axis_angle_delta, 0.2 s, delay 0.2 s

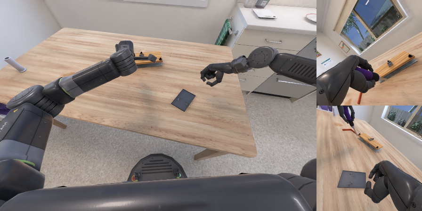R 482 -271 155, -13 28 -95, 87 49 2, 2, tips 17 35 106, 18 59 107, 6 43 74, -10 40 66, -22 39 60. L 621 104 220, 53 10 -84, -84 -9 -54, 23, tips 15 -26 124, 24 -63 125, 6 -64 125, -10 -43 56, -22 -42 51. Base. Head -3 53. Camera 108 -6 556, 53 -3 -85, -6 -100 0

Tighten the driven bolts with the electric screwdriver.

right position: 0.0 0.0 0.0; rotation: -0.90 -0.11 -0.43 0.1; gripper: 0.1; thumb: 0.0 0.0 0.0; index: 0.0 0.0 0.0; middle: 0.0 0.0 0.0; ring: 0.0 0.0 -0.1; little: 0.0 0.0 0.0
left position: -3.1 3.1 3.5; rotation: -0.09 1.00 0.00 17.7; gripper: 0.8; thumb: 0.3 -2.7 -0.9; index: -0.2 1.0 -0.3; middle: 0.0 0.8 -0.3; ring: 0.0 0.0 0.0; little: 0.0 0.0 0.0
base: 0.0 0.0 0.0
